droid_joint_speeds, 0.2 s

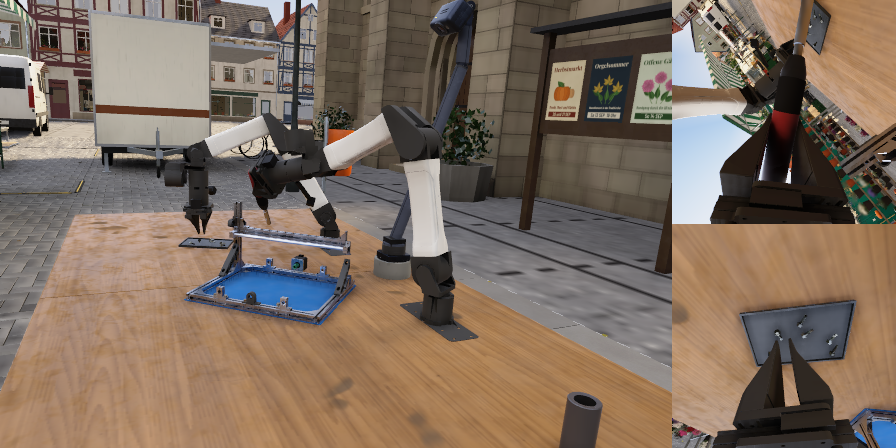R joints -13 31 84 66 90 -85, 438 -431 40, 0 0 -100, -95 31 0, 13. L joints 60 12 107 -15 94 42, 323 -181 206, 55 -80 -24, 54 56 -63, 31. Camera 655 1112 408, -39 -90 -21, -92 39 5

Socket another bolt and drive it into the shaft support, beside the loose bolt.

[0.04, 0.00, 0.00, 0.00, 0.00, -0.52, 0.82, 0.00, 0.00, 0.00, 0.00, 0.00, 0.00, 0.72]
